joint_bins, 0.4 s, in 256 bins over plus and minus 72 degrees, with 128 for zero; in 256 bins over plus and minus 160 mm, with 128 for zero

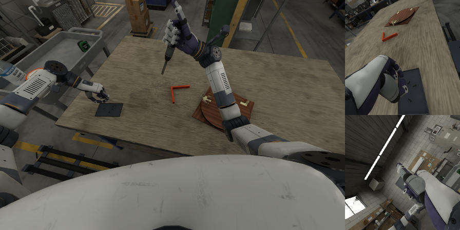R joints 35 14 -15 93 130 -56 17, 527 -37 427, -53 76 37, 84 42 34, 0, tips 68 94 80, 22 36 66, 6 32 59, -11 29 56, -27 36 68. L joints 61 52 -66 65 114 -84 -72, 541 324 84, -23 -5 -97, -13 99 -2, 0, tips 17 -37 107, 18 -57 108, 6 -43 74, -10 -40 66, -21 -39 59. Torso joints 674. Base. Camera 116 -9 609, 49 -6 -87, -13 -99 0

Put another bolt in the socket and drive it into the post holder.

128 128 128 128 128 128 128 0 128 128 128 128 128 128 128 128 128 128 128 128 128 128 128 122 122 128 116 126 131 119 0 128 128 128 128 128 128 128 128 128 128 128 128 128 128 128 128 128 128 128
